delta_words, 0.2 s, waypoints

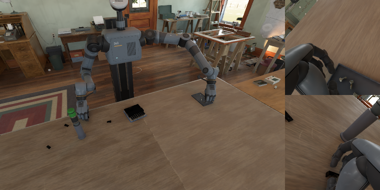R -401 718 688, 0 100 0, 13 0 -99, 11, tips 17 27 107, 26 65 109, 6 44 75, -13 41 66. L 484 698 837, -1 100 0, 12 0 99, 5, tips 17 -31 108, 25 -61 109, 6 -44 75, -13 -40 67. Base. Camera 722, -1 60 80, 100 2 0

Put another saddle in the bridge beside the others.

R up 13 near 1 open 1t500499500i500500500m500500500r500500500 L right 0 close 1t500500500i500500500m500500500r500500500 B500500500
